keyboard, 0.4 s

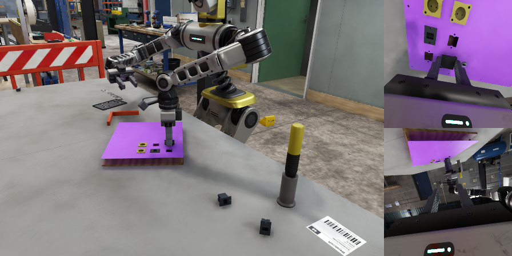R -265 316 1211, 52 26 -81, 84 0 54, 43. L -78 436 922, 0 100 -1, -4 1 100, 33. Base. Camera 485, 0 39 92, 100 0 0

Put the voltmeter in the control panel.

L> f6 z15
